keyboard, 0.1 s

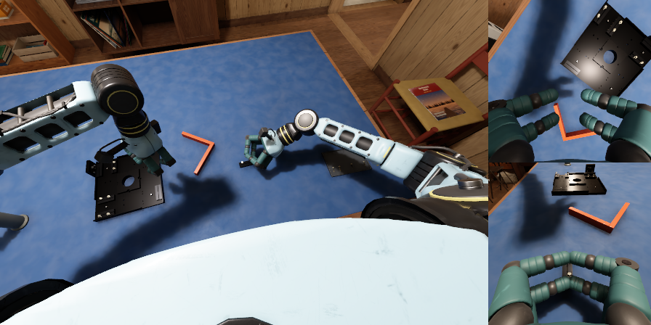R 7 560 292, -80 56 -22, -27 0 96, 0, tips 19 -6 109, 19 6 109, -19 4 108, -19 -5 108. L -242 452 215, -12 98 -17, -81 0 59, 26, tips 19 21 109, 19 -21 109, -19 -21 109, -19 21 109. Base. Camera 1361, 0 90 44, 100 0 0

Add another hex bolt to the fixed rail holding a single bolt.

R> a1 f2
